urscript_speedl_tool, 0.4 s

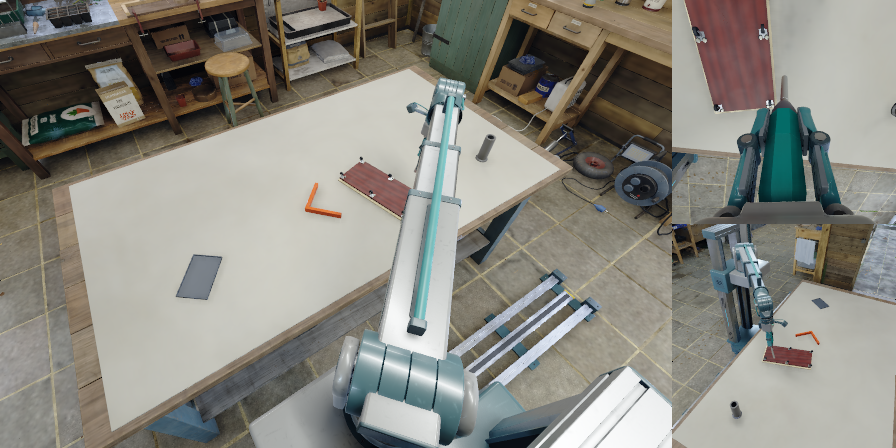R 294 700 839, -1 98 18, 68 -12 73, 28. Base. Camera 902, 0 79 61, 100 0 0

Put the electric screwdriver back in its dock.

speedl(in_tool([-0.049, 0.209, -0.041, 0.14, -0.18, -0.03]), a=5)
rq_move(255)
set_base([0.000, 0.000, 0.000])
